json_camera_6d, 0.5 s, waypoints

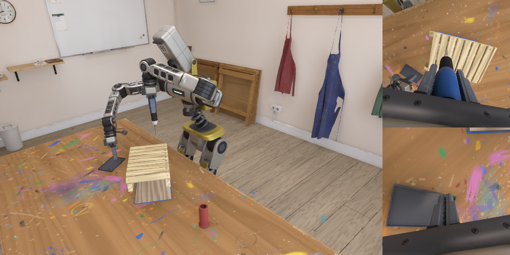R -438 172 1596, 18 98 6, 17 3 -98, 2. L -183 -91 1339, 6 91 42, 13 41 -90, 36. Base. Camera 868, -6 -91 -42
{"right": {"position": [-0.438, 0.172, 1.596], "rotation": [0.968, -0.189, 0.162, 0.171, 0.031, -0.985], "gripper": 0.002}, "left": {"position": [-0.183, -0.091, 1.339], "rotation": [0.990, -0.107, 0.093, 0.130, 0.409, -0.903], "gripper": 0.036}, "base": [0.000, 0.000, 0.000]}

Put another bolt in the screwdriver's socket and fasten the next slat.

{"right": {"position": [-0.417, 0.155, 1.584], "rotation": [0.713, 0.036, 0.700, 0.636, -0.451, -0.626], "gripper": 0.005}, "left": {"position": [-0.292, -0.108, 1.383], "rotation": [0.990, -0.105, 0.094, 0.129, 0.412, -0.902], "gripper": 0.026}, "base": [0.000, 0.000, 0.000]}
